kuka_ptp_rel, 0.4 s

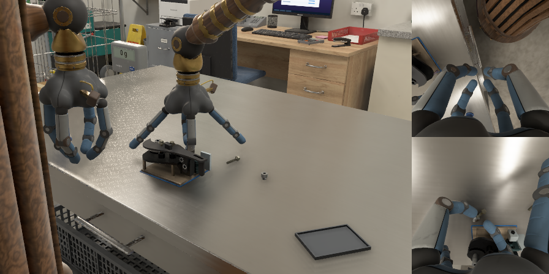R joints 32 67 -120 76 71 -57 -141, 666 -169 17, -1 0 -100, -96 -29 1, 26, tips 0 -23 163, 146 0 158, 0 23 163, -146 0 158. L joints 52 34 -114 118 31 -101 71, 404 16 108, 0 0 -100, -100 3 0, 29, tips 0 24 179, 24 0 179, 0 -24 179, -23 1 179. Torso joints 513. Base. Camera -404 -375 488, 92 14 -37, 15 -99 1

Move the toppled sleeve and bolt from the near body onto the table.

R: PTP_REL {A1 -0.88, A2 -1.03, A3 -0.72, A4 -2.21, A5 0.19, A6 1.42, A7 -0.68}
R: GRIP(17.4)
R: SET_thumb({thumb_x 0.0, thumb_y 2.8, thumb_z -1.0})
R: SET_index({index_x -7.2, index_y 0.0, index_z 6.2})
R: SET_middle({middle_x 0.0, middle_y -5.4, middle_z -1.9})
R: SET_ring({ring_x 7.4, ring_y 0.0, ring_z 6.2})
L: PTP_REL {A1 0.06, A2 -0.01, A3 -0.15, A4 -0.16, A5 -0.08, A6 0.20, A7 -0.03}
L: GRIP(28.3)
SET_torso({t1 1.6})
